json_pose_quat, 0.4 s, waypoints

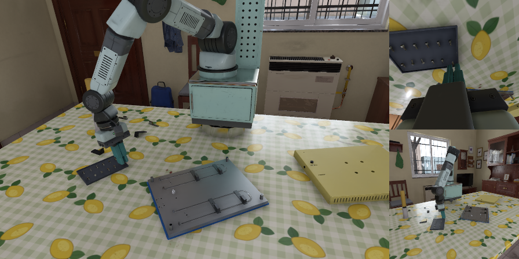R 368 -294 793, 2 19 -98, -89 45 7, 6. Camera 1001 154 1282, -85 -25 -46, -26 96 -4
{"arm": {"position": [0.368, -0.294, 0.793], "rotation": [0.056, -0.519, 0.850, 0.076], "gripper": 0.006}}

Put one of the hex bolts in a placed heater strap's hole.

{"arm": {"position": [0.384, -0.214, 0.841], "rotation": [0.249, -0.555, 0.792, -0.060], "gripper": 0.000}}
